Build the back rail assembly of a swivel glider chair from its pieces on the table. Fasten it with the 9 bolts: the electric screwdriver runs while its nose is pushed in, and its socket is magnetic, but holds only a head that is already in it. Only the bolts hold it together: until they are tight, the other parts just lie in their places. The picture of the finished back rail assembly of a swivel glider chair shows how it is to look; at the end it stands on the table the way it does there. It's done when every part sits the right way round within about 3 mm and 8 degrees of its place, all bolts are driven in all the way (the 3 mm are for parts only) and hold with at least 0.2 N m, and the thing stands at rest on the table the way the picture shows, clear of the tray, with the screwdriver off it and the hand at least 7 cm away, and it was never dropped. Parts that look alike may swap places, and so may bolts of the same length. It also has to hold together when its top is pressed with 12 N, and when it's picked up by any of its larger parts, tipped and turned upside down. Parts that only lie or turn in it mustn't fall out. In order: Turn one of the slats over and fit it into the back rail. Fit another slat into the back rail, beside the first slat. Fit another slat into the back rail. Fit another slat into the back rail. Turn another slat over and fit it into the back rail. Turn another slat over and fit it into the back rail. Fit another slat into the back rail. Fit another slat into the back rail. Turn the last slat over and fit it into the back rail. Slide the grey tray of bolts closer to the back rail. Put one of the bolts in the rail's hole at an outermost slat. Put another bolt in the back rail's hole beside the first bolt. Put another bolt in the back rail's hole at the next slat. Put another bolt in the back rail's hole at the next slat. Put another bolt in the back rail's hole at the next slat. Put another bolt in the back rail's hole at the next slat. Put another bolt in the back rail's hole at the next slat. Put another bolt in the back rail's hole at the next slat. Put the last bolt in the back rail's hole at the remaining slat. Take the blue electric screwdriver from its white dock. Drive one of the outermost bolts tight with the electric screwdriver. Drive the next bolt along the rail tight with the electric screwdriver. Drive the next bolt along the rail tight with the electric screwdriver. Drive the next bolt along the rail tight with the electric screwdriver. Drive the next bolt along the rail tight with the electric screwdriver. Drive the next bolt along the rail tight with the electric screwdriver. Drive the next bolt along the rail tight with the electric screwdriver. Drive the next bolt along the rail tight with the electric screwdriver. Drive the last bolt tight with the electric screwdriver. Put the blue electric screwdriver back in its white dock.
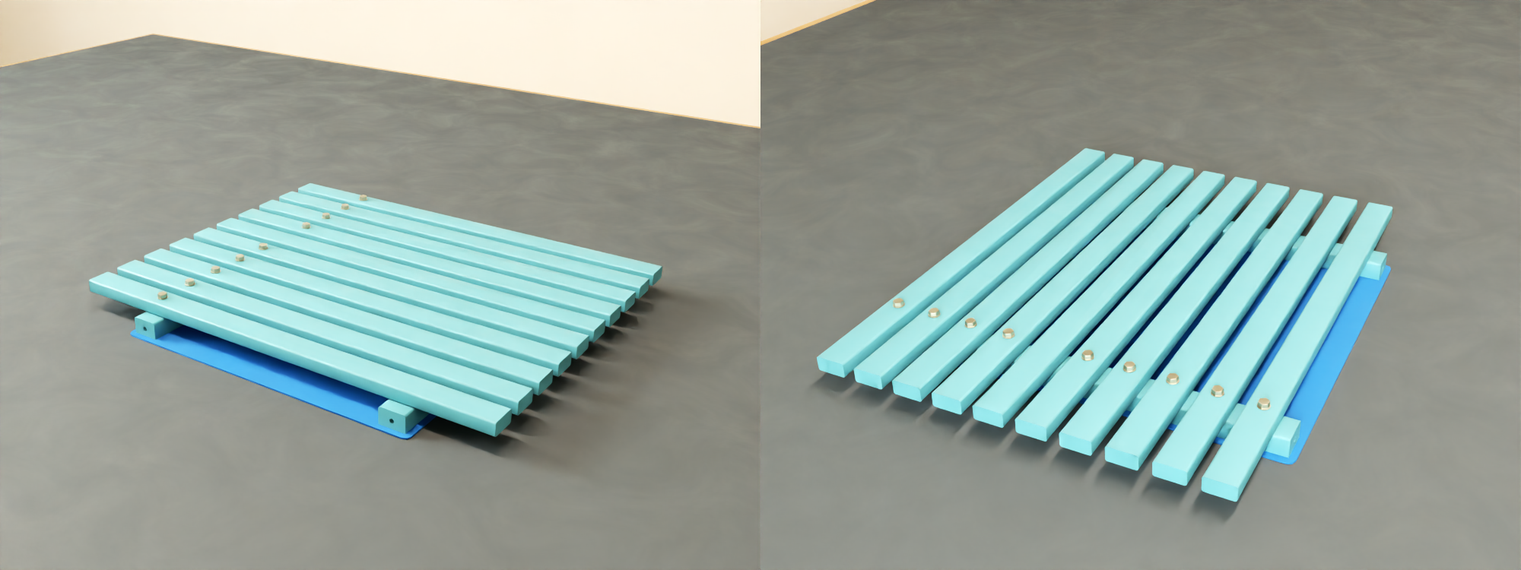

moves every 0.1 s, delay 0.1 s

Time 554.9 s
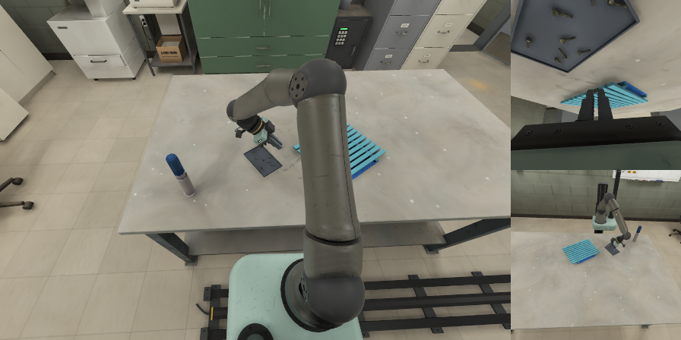C555 R528656388568573493508501600006e531556336

R548500499501494518500
R549499499500494518500
R549499499500495517500e547488475
R548500499499495517500
R549501498499494517500
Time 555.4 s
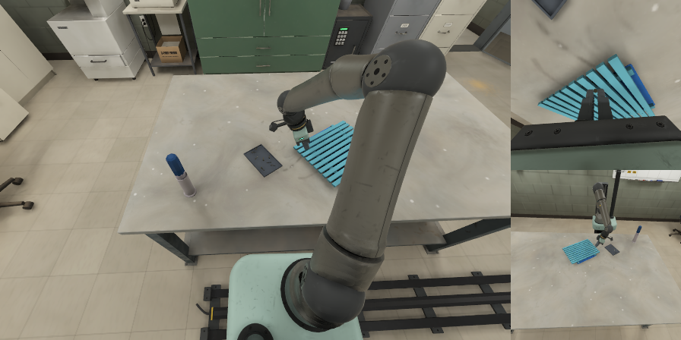C555 R554655387541591500497501600006e556544322

R548500499499494517500
R548500498498495517500
R547500498498495517500
R547500497498494517500
R548499497497494517500e550528485
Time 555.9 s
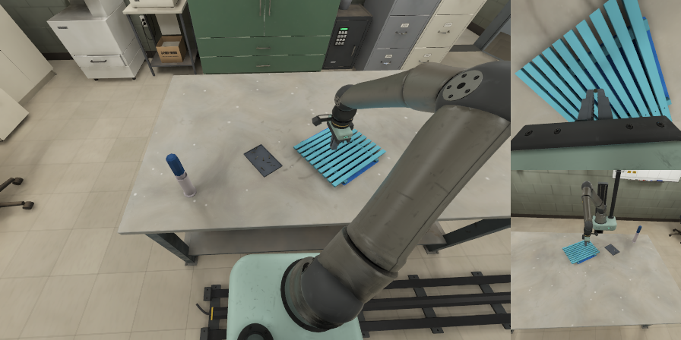C555 R581655386510599500487501599006e581547310

R548499498497494517500
R548500498497494517500
R546500498496494517500
R547500497495495517500
R546500496495495516500
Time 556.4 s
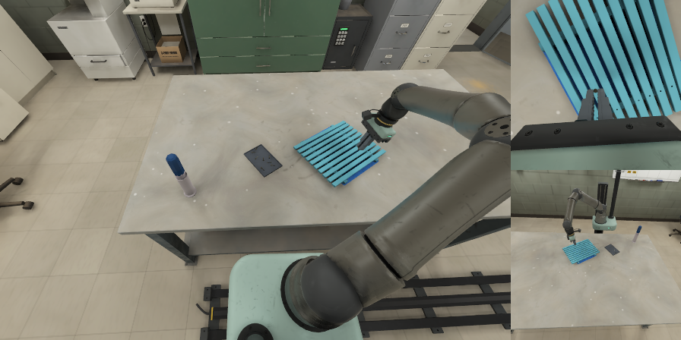C555 R607654385478597494475501597006e604565305

R540506496496495513500
R531513498497496510500
R517516499497497505500
R506515500498499502500
R500508500500500500500
